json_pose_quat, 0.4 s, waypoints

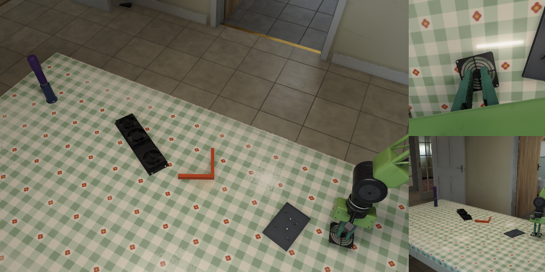R 911 -49 31, 13 22 -97, 85 -53 -1, 16. Base. Camera 1441 269 1084, -15 -61 -78, -97 24 0
{"arm": {"position": [0.911, -0.049, 0.031], "rotation": [0.066, -0.868, -0.479, -0.114], "gripper": 0.016}, "base": [0.000, 0.000, 0.000]}

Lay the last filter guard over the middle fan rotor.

{"arm": {"position": [1.029, -0.145, 0.065], "rotation": [0.047, -0.946, -0.296, -0.126], "gripper": 0.000}}
